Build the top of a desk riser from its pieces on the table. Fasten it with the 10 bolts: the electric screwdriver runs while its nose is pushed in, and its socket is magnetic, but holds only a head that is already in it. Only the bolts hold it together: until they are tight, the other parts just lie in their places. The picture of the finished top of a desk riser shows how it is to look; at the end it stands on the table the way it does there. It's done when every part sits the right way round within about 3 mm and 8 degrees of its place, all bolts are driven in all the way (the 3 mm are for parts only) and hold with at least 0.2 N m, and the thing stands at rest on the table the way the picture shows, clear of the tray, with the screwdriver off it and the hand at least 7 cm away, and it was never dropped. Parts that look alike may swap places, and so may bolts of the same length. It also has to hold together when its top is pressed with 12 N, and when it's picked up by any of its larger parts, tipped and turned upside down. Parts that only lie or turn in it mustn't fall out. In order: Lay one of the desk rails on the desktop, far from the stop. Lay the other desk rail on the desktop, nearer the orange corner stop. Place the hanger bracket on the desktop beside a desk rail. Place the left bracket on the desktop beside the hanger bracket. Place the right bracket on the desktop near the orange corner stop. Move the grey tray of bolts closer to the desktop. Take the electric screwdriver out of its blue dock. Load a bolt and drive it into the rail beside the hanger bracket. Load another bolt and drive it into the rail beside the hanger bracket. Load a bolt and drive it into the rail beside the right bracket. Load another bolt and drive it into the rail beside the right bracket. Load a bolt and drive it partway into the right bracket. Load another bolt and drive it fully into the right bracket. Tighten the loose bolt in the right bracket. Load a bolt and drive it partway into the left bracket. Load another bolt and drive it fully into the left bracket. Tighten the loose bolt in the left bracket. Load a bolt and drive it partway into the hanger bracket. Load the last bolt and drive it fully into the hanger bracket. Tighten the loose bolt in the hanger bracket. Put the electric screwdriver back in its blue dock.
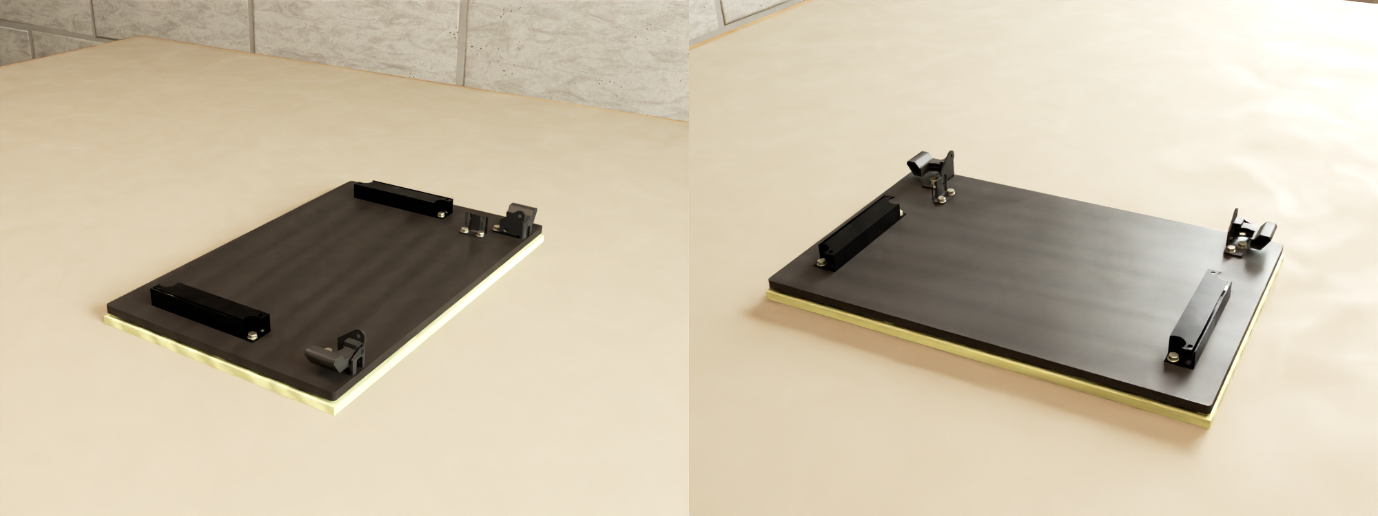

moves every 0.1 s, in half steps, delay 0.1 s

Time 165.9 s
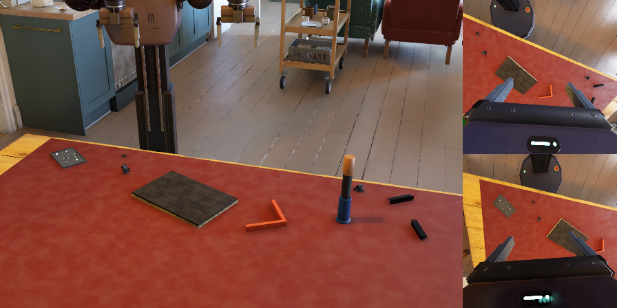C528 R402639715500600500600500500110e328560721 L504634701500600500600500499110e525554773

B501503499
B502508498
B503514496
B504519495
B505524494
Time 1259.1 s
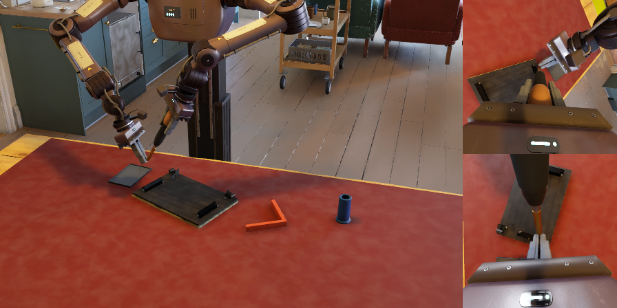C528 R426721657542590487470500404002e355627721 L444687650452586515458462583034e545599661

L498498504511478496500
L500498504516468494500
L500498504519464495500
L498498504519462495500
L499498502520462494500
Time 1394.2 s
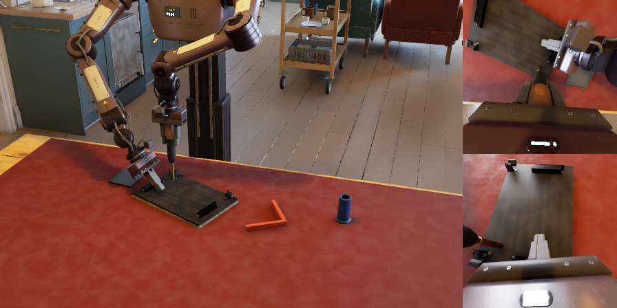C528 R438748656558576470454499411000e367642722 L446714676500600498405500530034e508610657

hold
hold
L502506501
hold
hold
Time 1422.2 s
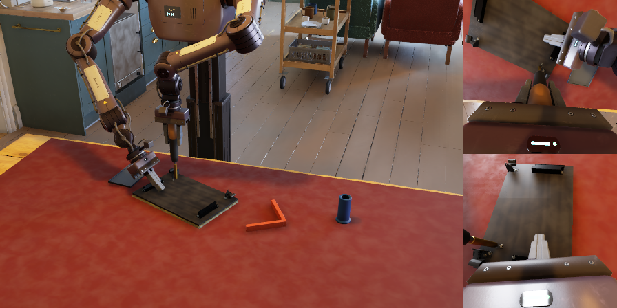C528 R438748656558576470454499411000e367642722 L448715679500600498405500530034e510612657

L502506501
hold
L502506501
hold
L501506503
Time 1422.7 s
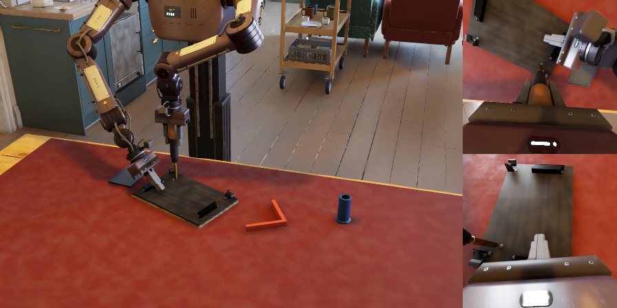C528 R438748656558576470454499411000e367642722 L448715679500600498404500529034e510612657

hold
hold
L502506501
hold
hold
hold
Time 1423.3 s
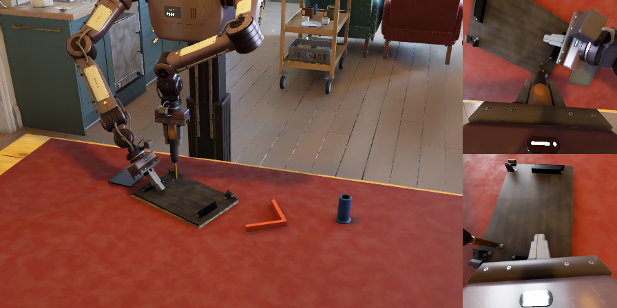C528 R438748656558576470454499411000e367642722 L448715679500600498405500530034e510612657

hold
hold
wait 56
L502504501
L502498501
L502494501
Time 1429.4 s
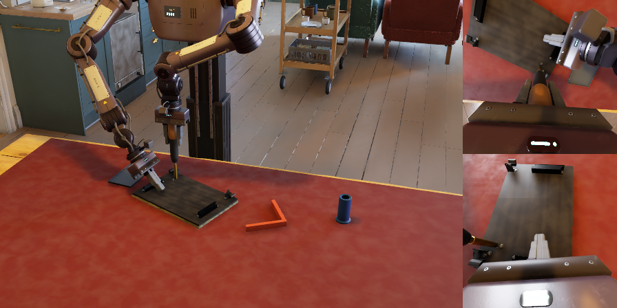C528 R438748656558576470454499411000e367642722 L448715679500600498405500530034e510612657

L501486503
L501476503
L500458500
L500448500
R501506503 L503442499e508464492
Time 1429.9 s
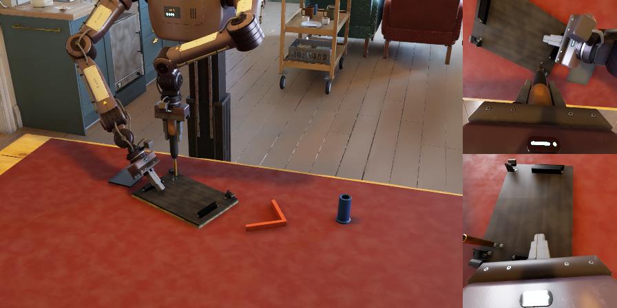C528 R438748656558576470454500411000e367642722 L448709679500600498405500530034e511609657

R501504503 L509438495e508452492
R501494503 L515436485e516436494
R500478504502500501540 L527438473
R494460504501498503540 L541444461
R482450507500498509540 L552448451
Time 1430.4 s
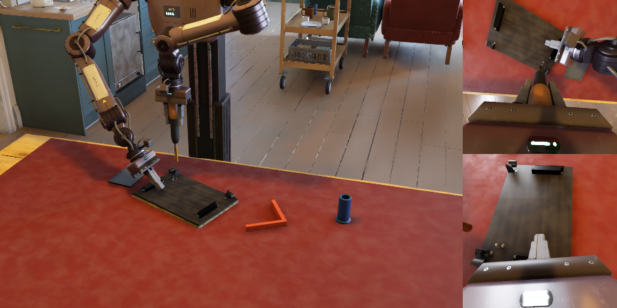C528 R438746656558576470454500411000e366640722 L451693675499600498405500530034e516596655

R461444509504498515540 L555448443e568452510
R442446514508496521540e458450497 L556448441503500499500e561440515
R424450515510494528534 L552454446
R409456519512492532500 L543462456
R403454519514490534500 L532470466
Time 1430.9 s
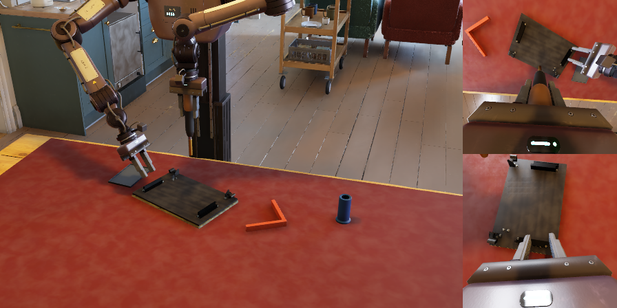C528 R426733659545586476457497410045e354628722 L466680660500600500405500530034e534584658

R401458523514490534500 L520480478e517486507
R401456523514492532500 L511488490
R399454522516492533500
R406456520514492532500
R420462518514492528500
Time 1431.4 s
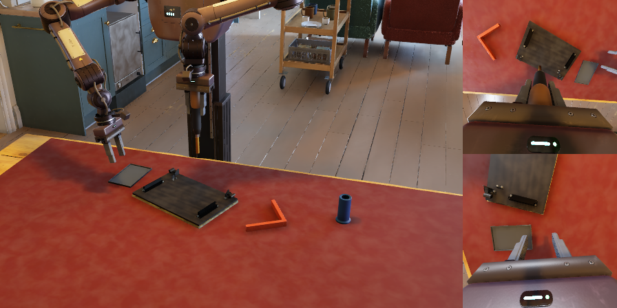C528 R398720665517598491466497406050e348612722 L471675654500600499405500530034e539581660

R439472515511494520500
R461480509507496514500
R480490506505498509500
hold
hold
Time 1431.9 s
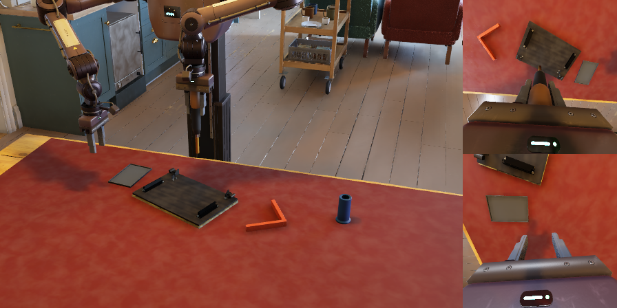C528 R384713667501600499470500404050e347606721 L470676654500600499405500530034e539581660

hold
hold
R499498502
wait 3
B500503500
B500509500
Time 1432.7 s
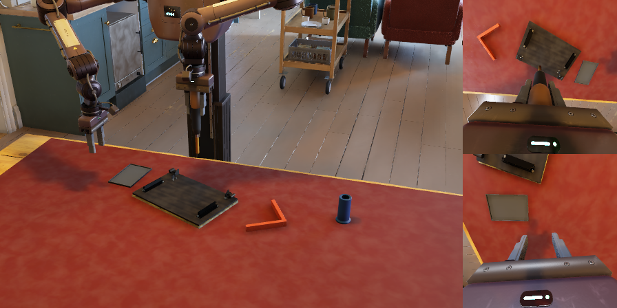C528 R384713667500600500470500404050e347606720 L470676654500600499405500530034e539581660

R504498502 B500517500
B500525500
B500531500
B500537500
B500543500
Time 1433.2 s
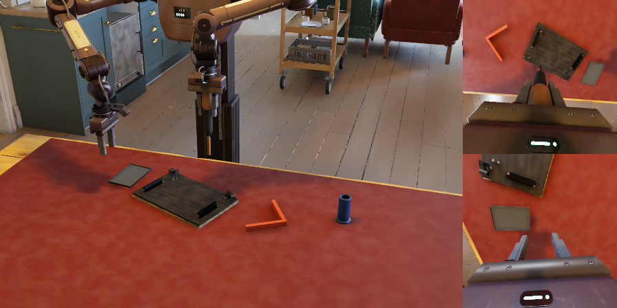C528 R396713664501600500470500404050e357606717 L482676650500600499405500530034e550581657

B500548500
B500553500
B500557500
B500559500
B500561500
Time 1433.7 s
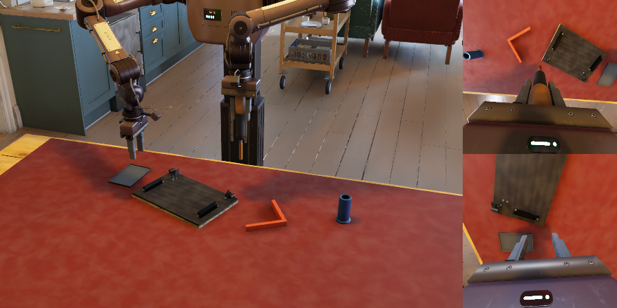C528 R423713655501600500470500404050e383606709 L509675642500600499405500530034e575581649

B500563500
B500565500
B500564500
B500563500
B500561501
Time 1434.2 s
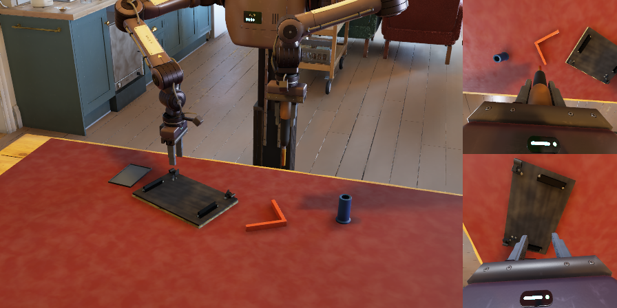C528 R457713644500600500470500404050e417606699 L543676631500600499405500530034e609581638

B500558500
B500554500
B500550500
B500546500
B500540500
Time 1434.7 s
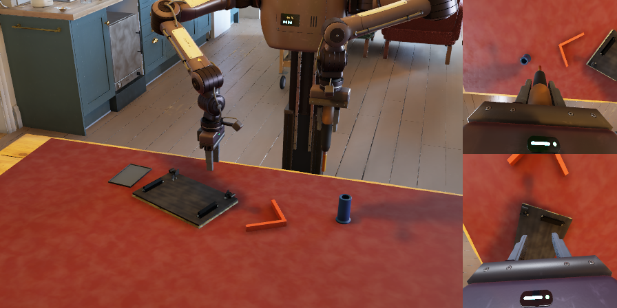C528 R486713635500600500470500404050e447606689 L573676622500600499405500530034e639581629

B500534500
B500528500
B500521500
B500514500
B500506500
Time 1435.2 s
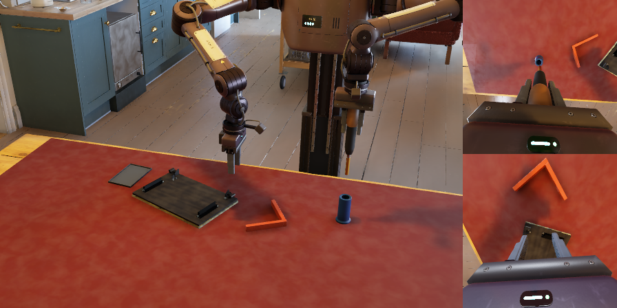C528 R501713630500600500471500404050e463606684 L588676617500600499405500530034e656581624

hold
hold
hold
hold
hold
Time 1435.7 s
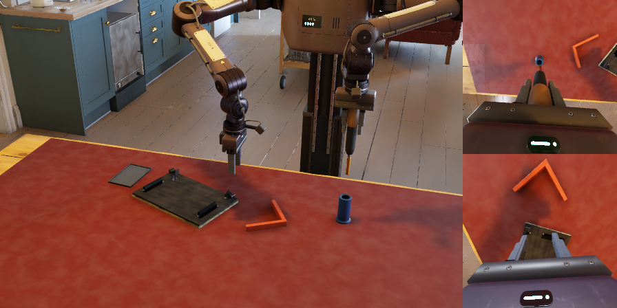C528 R501714630501600500470500404050e465606683 L588676617500600499405500530034e657581623

hold
hold
hold
hold
hold
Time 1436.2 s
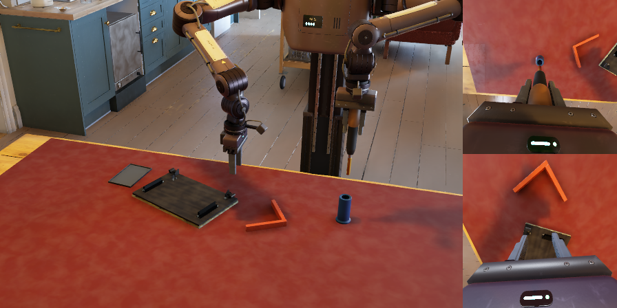C528 R502713630500600500471500404050e465606683 L588676617500600499405500530034e657581623

hold
hold
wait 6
L501502503
L501512503
L501526503
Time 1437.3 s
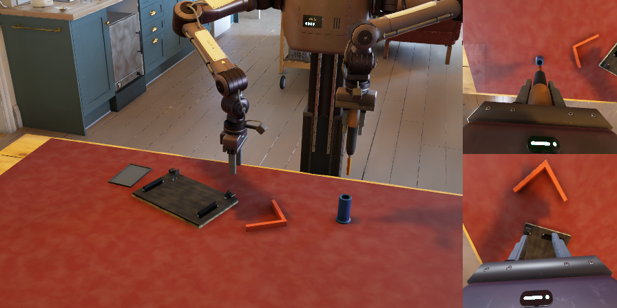C528 R502713630500600500471500404050e465606683 L588676617500600499405500530034e657582623

L501544503
L500556504
L498556504
L498546504
L499530502
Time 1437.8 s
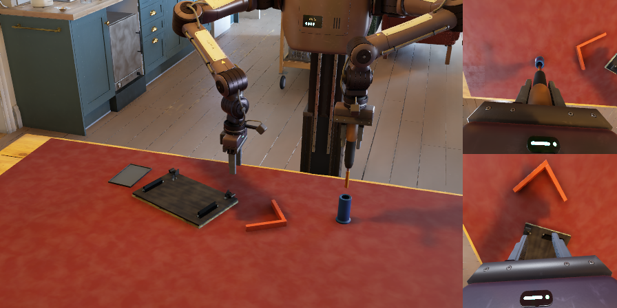C528 R502713630500600500470500404050e465606683 L588689617500600499405500530034e654588622

L501514503
hold
hold
L501496503
hold
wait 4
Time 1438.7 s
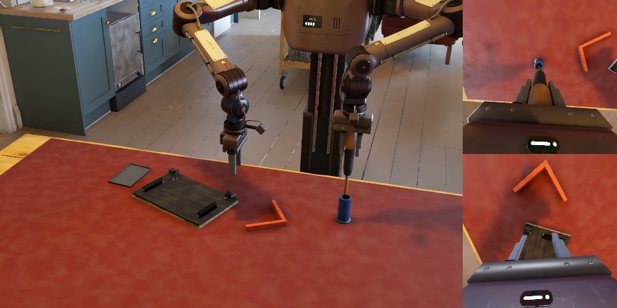C528 R502713630500600500471500404050e465606683 L588694617500600499405500530034e654590621

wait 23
L501498503
L501500503
L503506503
L503510503
L504512502
L504514502
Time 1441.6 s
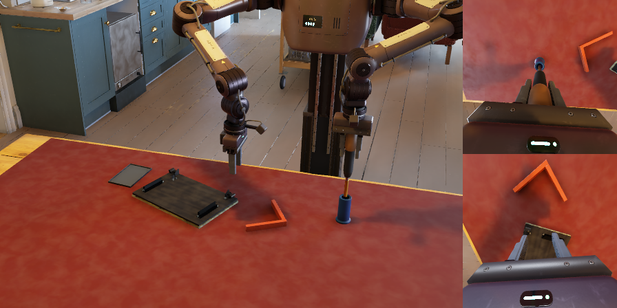C528 R502713630500600500471500404050e465606683 L588696617500600499405500530034e653591621

L501520503
L501524503
L501528503e486512496
L501534503
L499538502
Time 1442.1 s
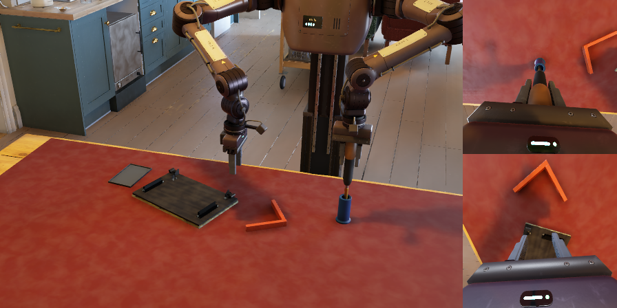C528 R502714630500600500471500404050e465606683 L588704617500600499405500530034e652595621

L501538503
L501534503
L499526502
L501520503
L501514503
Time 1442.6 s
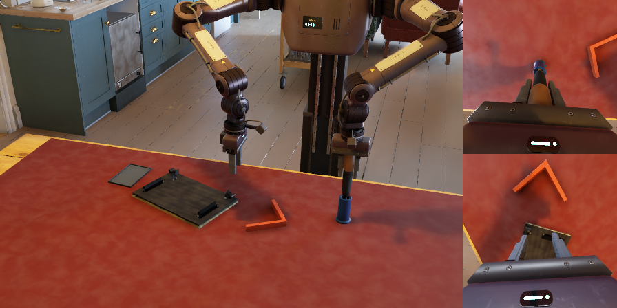C528 R502713630500600500470500404050e465606683 L588713617500600499405500530034e649600620

L501510503
L502508501
L501504503
L501500503
hold
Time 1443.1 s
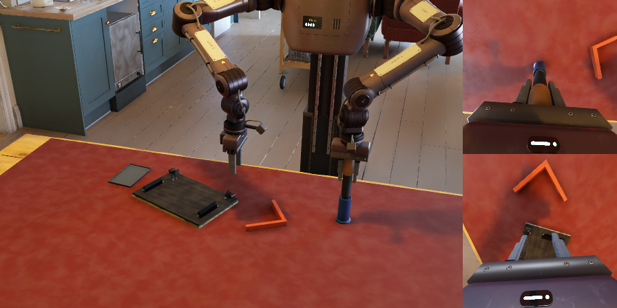C528 R502713630500600500471500404050e465606683 L588717617500600499405500530034e648603620

L501498503
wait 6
L501500503500500500528
hold
hold
hold
hold
hold
